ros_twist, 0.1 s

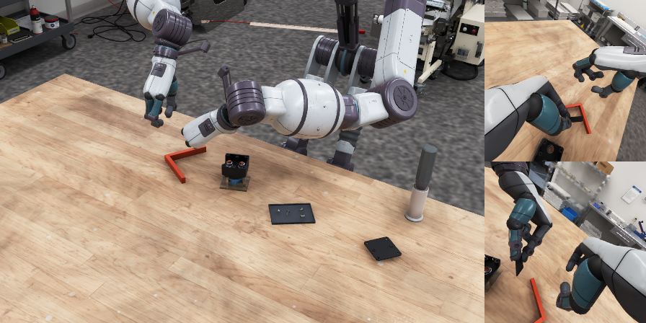R 748 -184 934, 0 0 -100, 98 17 0, 16, tips 24 33 133, 25 84 135, 9 54 93. L 730 -64 923, -67 -40 -63, -72 55 42, 0, tips 21 -47 153, 25 -64 155, 9 -56 79. Base. Camera 1772 676 1699, -71 -42 -56, -52 85 3

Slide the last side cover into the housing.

right_twist: {linear: {x: 0.000, y: 0.000, z: 0.000}, angular: {x: 0.00, y: 0.00, z: 0.00}}
right_gripper: {position: 0.016}
right_thumb: {thumb_x: 0.000, thumb_y: 0.000, thumb_z: 0.000}
right_index: {index_x: 0.000, index_y: 0.000, index_z: 0.000}
right_middle: {middle_x: 0.000, middle_y: 0.000, middle_z: 0.000}
left_twist: {linear: {x: -0.040, y: 0.090, z: -0.024}, angular: {x: -0.21, y: -0.96, z: -0.77}}
left_gripper: {position: 0.000}
left_thumb: {thumb_x: 0.000, thumb_y: 0.000, thumb_z: 0.000}
left_index: {index_x: 0.000, index_y: 0.000, index_z: 0.000}
left_middle: {middle_x: 0.000, middle_y: 0.000, middle_z: 0.000}
cmd_vel: {linear: {x: 0.000, y: 0.000}, angular: {z: 0.00}}
